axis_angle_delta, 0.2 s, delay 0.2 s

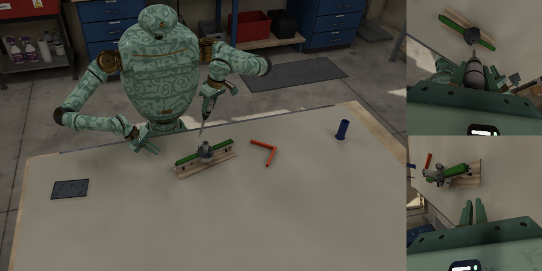R 444 -103 93, 19 66 -72, 42 -72 -55, 9. L 475 127 308, -7 -20 -98, 53 -83 14, 36. Base. Camera 1556 -194 1159, -72 20 -66, 27 96 0

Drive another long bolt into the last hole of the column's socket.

right position: 1.2 -8.6 -1.0; rotation: -0.06 0.64 -0.77 46.0; gripper: 0.9
left position: 1.4 1.7 -1.8; rotation: 0.51 -0.26 -0.82 20.8; gripper: 2.6
base: 0.0 0.0 0.0
